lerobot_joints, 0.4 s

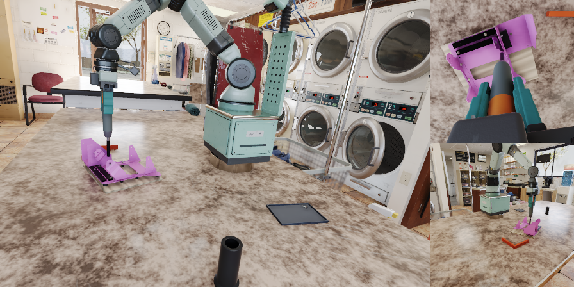R joints 24 40 34 102 -30 47 15, 493 -22 221, 0 0 -100, 17 -99 0, 30. Camera 500 835 371, -42 -86 -28, -91 41 10
{"j1.pos": 23.6, "j2.pos": 40.2, "j3.pos": 34.2, "j4.pos": 101.5, "j5.pos": -29.6, "j6.pos": 47.1, "j7.pos": 15.2, "grip.pos": 31}

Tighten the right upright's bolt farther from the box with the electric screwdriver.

{"j1.pos": 25.4, "j2.pos": 37.1, "j3.pos": 34.7, "j4.pos": 105.5, "j5.pos": -28.5, "j6.pos": 45.8, "j7.pos": 15.3, "grip.pos": 0}
